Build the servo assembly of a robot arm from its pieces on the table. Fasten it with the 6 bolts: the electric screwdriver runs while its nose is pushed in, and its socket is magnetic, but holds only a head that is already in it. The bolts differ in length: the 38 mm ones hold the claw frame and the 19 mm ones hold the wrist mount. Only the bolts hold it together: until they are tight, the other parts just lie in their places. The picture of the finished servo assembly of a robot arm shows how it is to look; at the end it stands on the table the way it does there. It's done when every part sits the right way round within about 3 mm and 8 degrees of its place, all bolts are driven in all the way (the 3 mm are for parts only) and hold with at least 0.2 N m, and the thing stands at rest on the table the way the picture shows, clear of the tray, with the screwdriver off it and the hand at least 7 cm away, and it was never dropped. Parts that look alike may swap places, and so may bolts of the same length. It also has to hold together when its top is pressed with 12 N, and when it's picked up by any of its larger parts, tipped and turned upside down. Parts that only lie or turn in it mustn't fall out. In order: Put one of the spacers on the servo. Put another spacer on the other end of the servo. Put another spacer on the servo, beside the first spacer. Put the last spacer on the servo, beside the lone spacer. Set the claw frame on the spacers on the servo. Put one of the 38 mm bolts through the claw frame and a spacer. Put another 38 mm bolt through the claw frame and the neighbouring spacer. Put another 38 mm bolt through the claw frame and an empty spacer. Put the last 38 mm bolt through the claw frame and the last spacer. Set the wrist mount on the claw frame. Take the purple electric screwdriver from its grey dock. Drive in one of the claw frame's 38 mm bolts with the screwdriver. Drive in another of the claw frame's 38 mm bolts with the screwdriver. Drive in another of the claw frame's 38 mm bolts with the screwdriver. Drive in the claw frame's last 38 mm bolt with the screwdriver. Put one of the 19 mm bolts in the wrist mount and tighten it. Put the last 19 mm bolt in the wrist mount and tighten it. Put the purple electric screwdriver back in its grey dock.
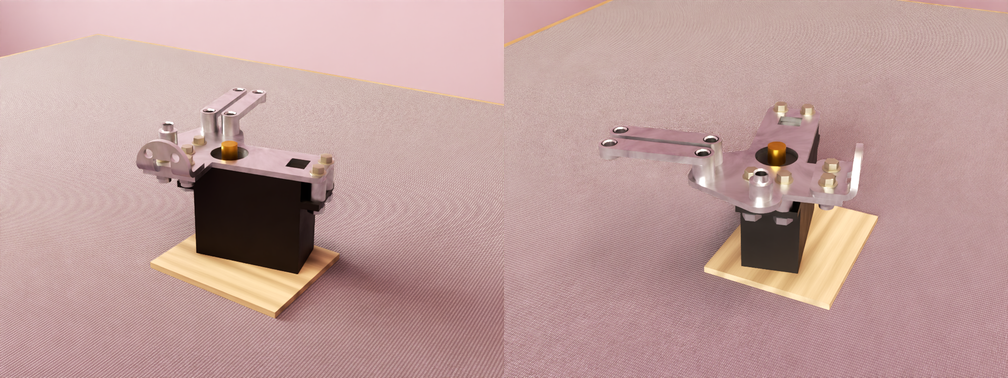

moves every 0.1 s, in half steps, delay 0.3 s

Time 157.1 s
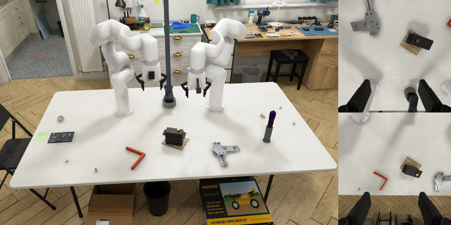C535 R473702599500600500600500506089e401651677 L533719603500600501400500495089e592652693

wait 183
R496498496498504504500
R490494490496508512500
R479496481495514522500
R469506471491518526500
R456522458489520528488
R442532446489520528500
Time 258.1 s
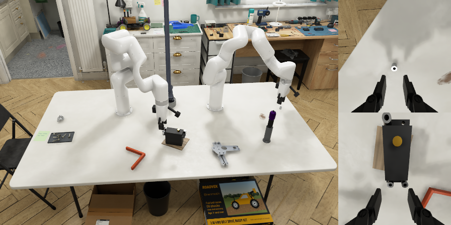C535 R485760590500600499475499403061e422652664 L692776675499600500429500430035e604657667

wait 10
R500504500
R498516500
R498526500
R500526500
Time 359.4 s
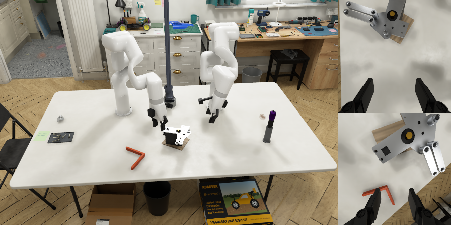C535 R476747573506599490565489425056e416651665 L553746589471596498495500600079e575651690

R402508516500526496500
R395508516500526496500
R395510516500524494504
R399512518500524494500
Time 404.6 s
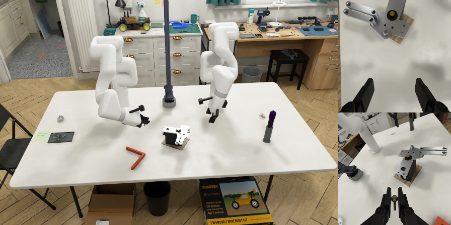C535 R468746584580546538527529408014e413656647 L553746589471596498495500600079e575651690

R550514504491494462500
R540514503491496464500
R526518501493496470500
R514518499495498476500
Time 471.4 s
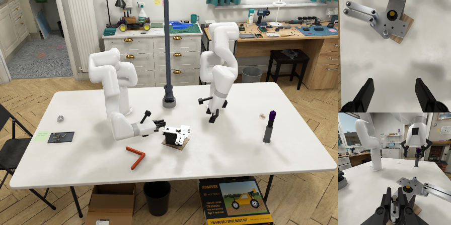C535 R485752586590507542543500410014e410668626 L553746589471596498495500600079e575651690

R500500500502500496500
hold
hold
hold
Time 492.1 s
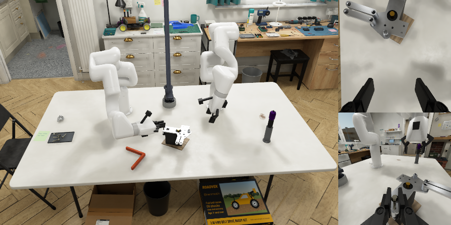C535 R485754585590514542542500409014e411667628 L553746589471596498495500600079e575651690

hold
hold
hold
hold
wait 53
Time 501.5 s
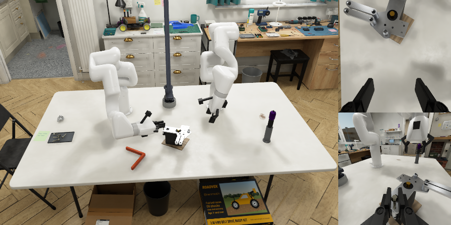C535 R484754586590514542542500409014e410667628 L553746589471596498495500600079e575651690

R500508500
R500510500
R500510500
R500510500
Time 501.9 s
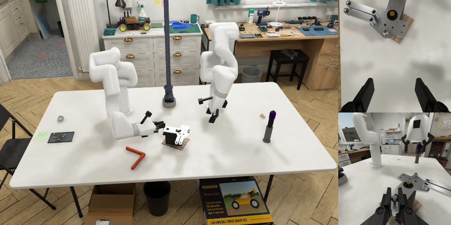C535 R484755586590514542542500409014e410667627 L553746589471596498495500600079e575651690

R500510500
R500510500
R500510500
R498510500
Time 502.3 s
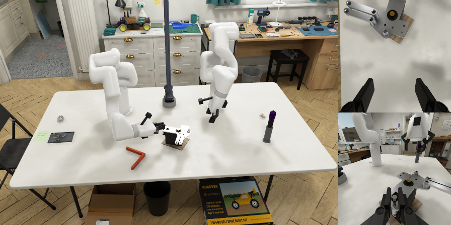C535 R484758586590514542542500409014e410668626 L553746589471596498495500600079e575651690

R498510500
hold
R500504500
hold
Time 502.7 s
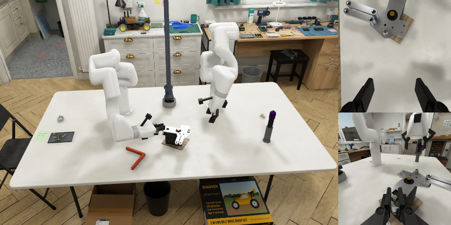C535 R484760586590514542542500409014e410669625 L553746589471596498495500600079e575651690

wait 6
R500502500500500500514
R500502500500500500506
hold
R500500500
hold
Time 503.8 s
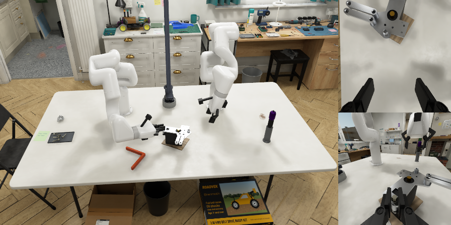C535 R484760586590513542542500409014e410670624 L553746589471596498495500600079e575651690

hold
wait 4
R500496500
R500486500
R502474502
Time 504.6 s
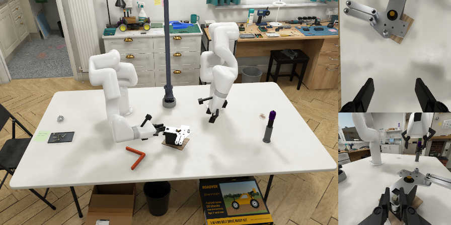C535 R484760586590514542542500409020e410670624 L553746589471596498495500600079e575651690

R502466502
R502464502
R500466498
R500472500
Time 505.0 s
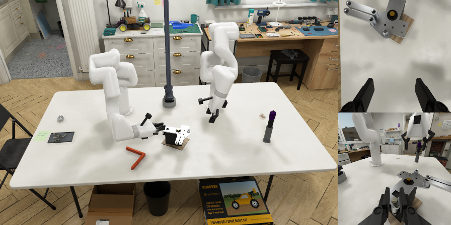C535 R484756586590514542542500409020e410667627 L553746589471596498495500600079e575651690

hold
R500498500
hold
hold
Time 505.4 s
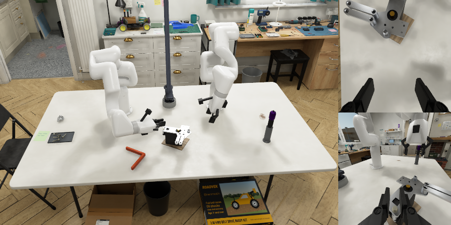C535 R484750586590514542542500409020e411665631 L553746589471596498495500600079e575651690

hold
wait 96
R500494500500500500504
R500478502
R500460502500500500510
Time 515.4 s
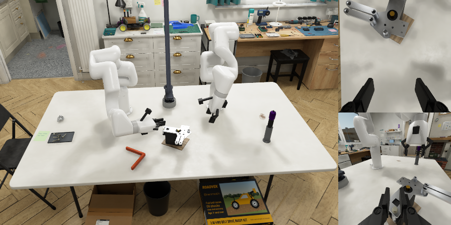C535 R484750586590514542542500409020e411665630 L553746589471596498495500600079e575651690

R502446500
R502444500500500500504
R502450500
R502466500
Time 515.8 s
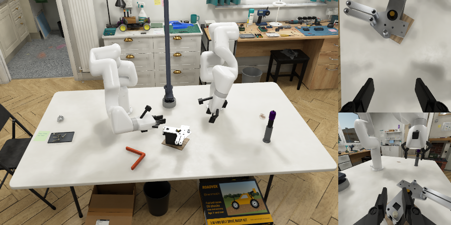C535 R485743586590514542542501409030e411662635 L553746589471596498495500600079e575651690

hold
R500496498
hold
hold
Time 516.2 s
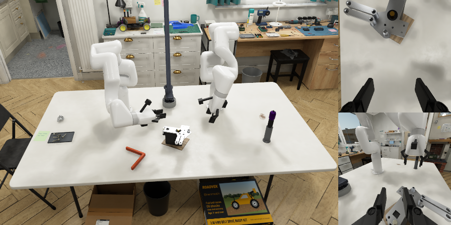C535 R485735586590514542542500409034e411659640 L553746589471596498495500600079e575651690

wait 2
R498502500502500502500
R496502498504500504500
R492502496508500506500
R490504496512500508500
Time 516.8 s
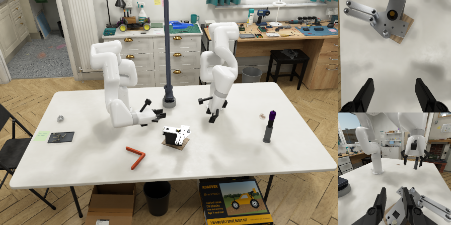C535 R485735586590514542542501409034e411659640 L553746589471596498495500600079e575651690

R488506494514502509500
R486506495516502511500
R482506493521502515500
R478508493523502517500
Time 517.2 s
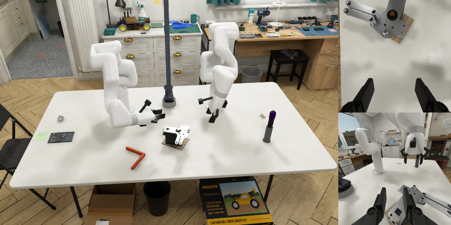C535 R483736585589515543542511410034e411659639 L553746589471596498495500600079e575651690

R476510491525502519500
R472512491529504521500
R470512489531504523500
R468512489533504525500
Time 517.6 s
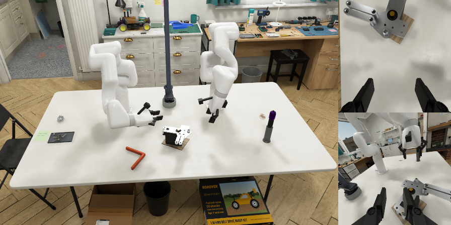C535 R479737584588519544538528412034e410660638 L553746589471596498495500600079e575651690

R464514491535506527500e488506490
R460514489537508529500
R456518490539508533500
R454518488541510535500
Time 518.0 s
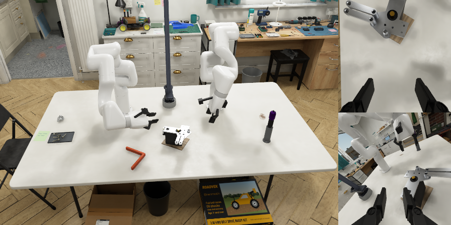C535 R472740581586524546528554421034e409661636 L553746589471596498495500600079e575651690

R452518490543510534500e486508489
R448520490545512538500
R442522488548514542500
R442520490548516542500e484510489
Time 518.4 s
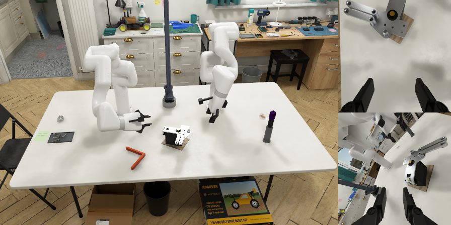C535 R463745579582530548506579440034e406663634 L553746589471596498495500600079e575651690

R438524492550518544500
R434522490548520546500
R434522494550522548500e484510491
R430522495550524550500
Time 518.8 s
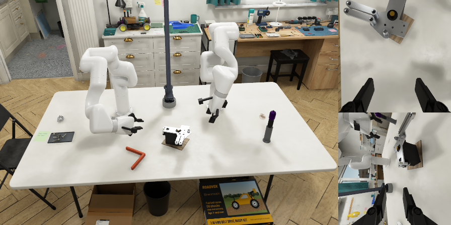C535 R450749577577537551474593473034e403665631 L553746589471596498495500600079e575651690

R424522495550526552500e482512491
R424522499550528552500
R418524499552530554500e480512491
R422522501550530554500
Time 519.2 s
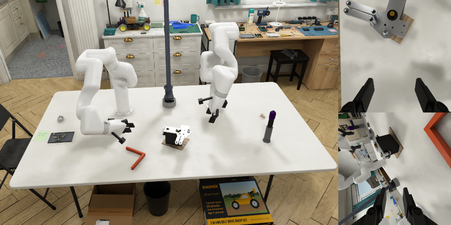C535 R432755576570546554437575518034e400667629 L553746589471596498495500600079e575651690

R418520503550532558500e482512491
R416518505548534558500
R412520507548536560500e480512493
R416516509546536558500
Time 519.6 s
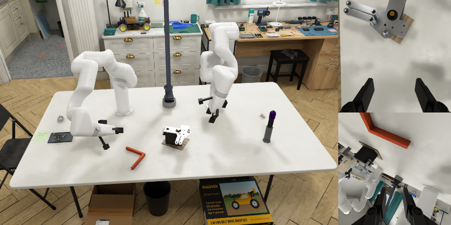C535 R417759576564552557423538552034e396670627 L553746589471596498495500600079e575651690

R412514511546538560500e480512495
R416514513544540560500
R418512513542538559500e482512495
R418510515540538559500e480514497
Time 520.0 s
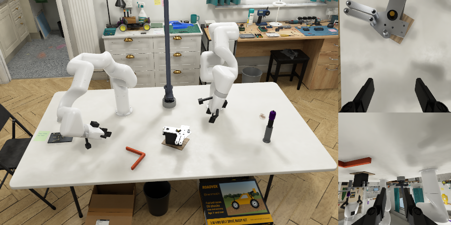C535 R395763579554558561441475577034e392672626 L553746589471596498495500600079e575651690

R415510519540540561500e480512497
R419506521536538559500e484512497
R421504521536538559500e484512497
R423502521532538559500e484512497
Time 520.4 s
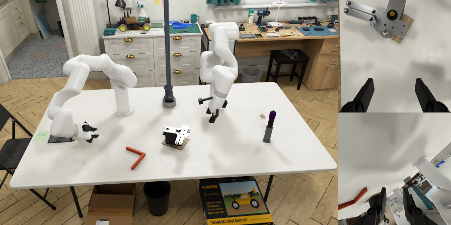C535 R380764582547561564479438576034e388675625 L553746589471596498495500600079e575651690

R429502523532536557500e486512497
R429498523530536555500e484512499
R431500525528536553500
R435498522526534553500e486510499
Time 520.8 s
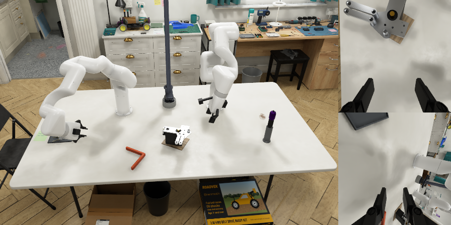C535 R364765586538563567529423556034e385678624 L553746589471596498495500600079e575651690

R441496520524530549500
R443496524522528547500e486510501
R449492522520526545500
R449492522518526543500e488508502
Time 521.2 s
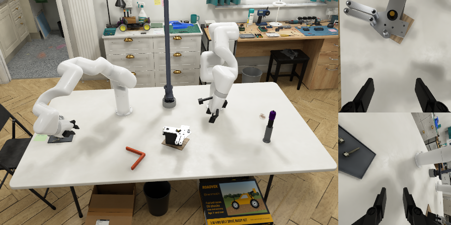C535 R348764592531563572574437524034e382680624 L553746589471596498495500600079e575651690

R457496520517524539500
R457494522515522535500e488508500
R465492515513518534500
R465492517511518532500e490506502
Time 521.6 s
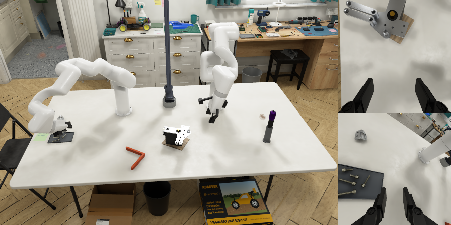C535 R337763597525561575593462500034e379682624 L553746589471596498495500600079e575651690

R472496513511514526500
R472494513509514524500
R482496509507510520500
R484496509507508516500e494502502
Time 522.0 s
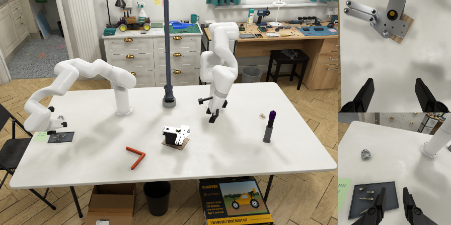C535 R331762599522560577598483486034e377683624 L553746589471596498495500600079e575651690

R488498506504506510500
R492498504502504508500
R496498500
hold
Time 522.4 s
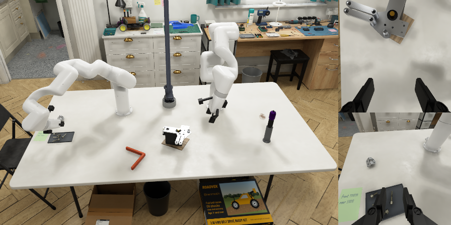C535 R327761602520559579597497478034e376684624 L553746589471596498495500600079e575651690

hold
hold
hold
hold
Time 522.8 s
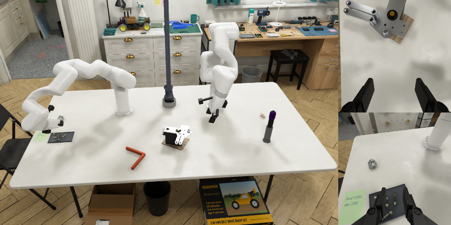C535 R326761602519559579597499477034e377684624 L553746589471596498495500600079e575651690

R500510500
R500526502
R500544502
R500556500
R500558500
R502548500
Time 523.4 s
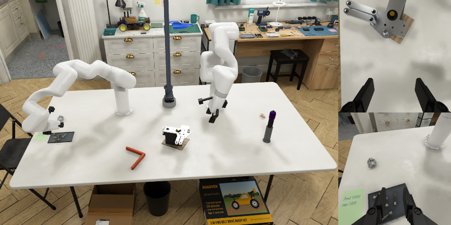C535 R326766602519559579597499477034e376686623 L553746589471596498495500600079e575651690

R500530498
hold
hold
hold
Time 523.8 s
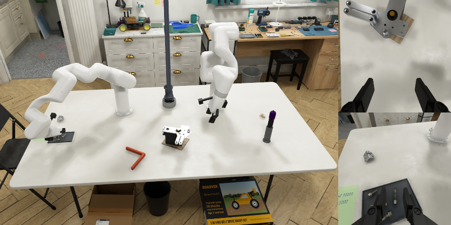C535 R326776602519559579597499477034e375690621 L553746589471596498495500600079e575651690

hold
hold
R500500500
hold
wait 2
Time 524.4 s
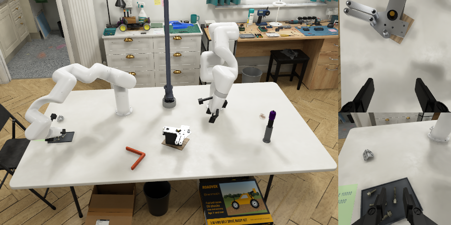C535 R326776602519559579597499478034e375690621 L553746589471596498495500600079e575651690

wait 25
R500502500500500500490
R504514500
R506524502502500500485
R508530502e492512498
R504528502
R500524502
R502520500
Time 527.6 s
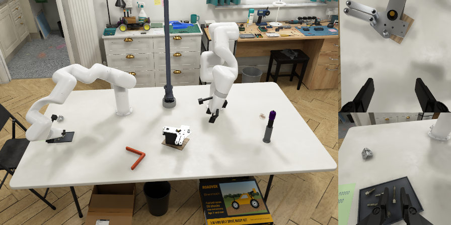C535 R327780602519558579597499478019e374692620 L553746589471596498495500600079e575651690

R498510498
R498506500
R496504502
R496502502
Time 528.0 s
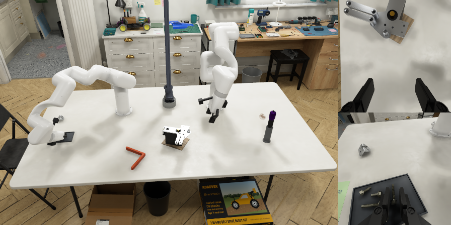C535 R327784602519558579597499478019e373694620 L553746589471596498495500600079e575651690

hold
hold
hold
hold
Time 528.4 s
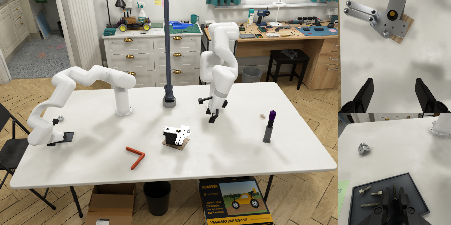C535 R327785602519558579597499478019e373694620 L553746589471596498495500600079e575651690

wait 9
R502500498498492500500
R502500498498484500500
R504500496
R502502500500496500500
R498500502
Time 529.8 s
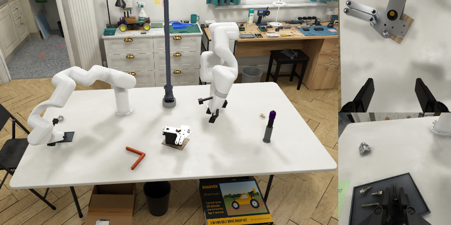C535 R327785602514559580599499483019e374692620 L553746589471596498495500600079e575651690

hold
hold
R500500500500500500481
hold
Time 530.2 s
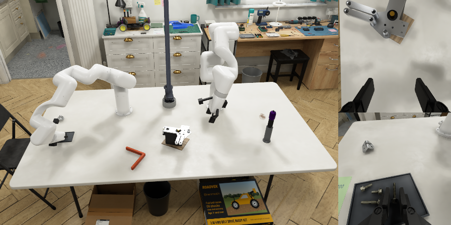C535 R327785602513559580599499485019e375691620 L553746589471596498495500600079e575651690

hold
hold
hold
hold
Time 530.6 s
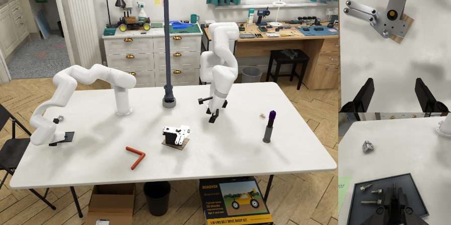C535 R327785602513559580599499485014e375691620 L553746589471596498495500600079e575651690

hold
hold
hold
hold
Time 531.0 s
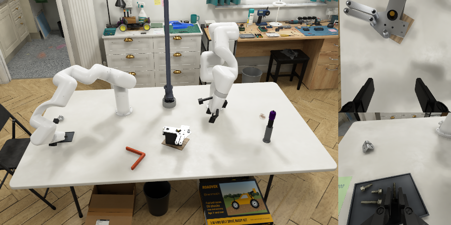C535 R327785602513559580599499485013e375691620 L553746589471596498495500600079e575651690

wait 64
R500496500
R502480500
R506462500498500498500
R522454493488498490500
R544456490477496483500
R563464484469492479500
R575470479469492479500
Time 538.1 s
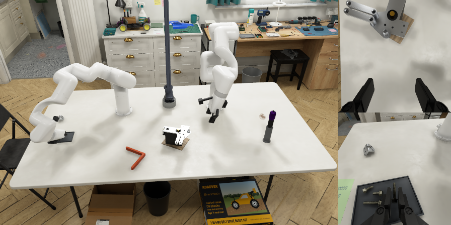C535 R330777601515563576599493486013e377686622 L553746589471596498495500600079e575651690

R589474477471492481500
R597472474471492483500e536440553
R601472478471492483500
R596474485475494485500
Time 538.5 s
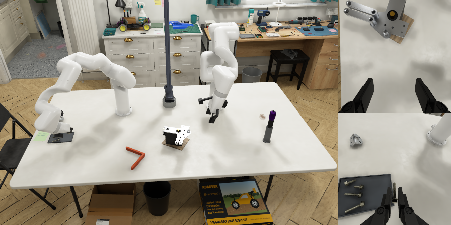C535 R345771598519574564598479494013e383671632 L553746589471596498495500600079e575651690

R602474486476494487500
R606476486478492489500
R603476484478492489500
R599476482480492491500
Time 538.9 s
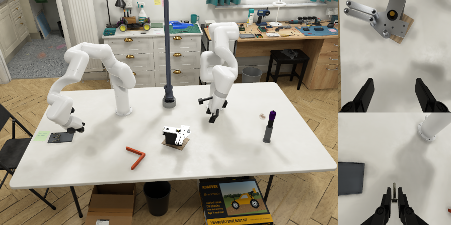C535 R366766594525583550595469505013e392660643 L553746589471596498495500600079e575651690

R601478482480492491500
R606480486478492491500
R610482490478492491500
R610482492478494493500
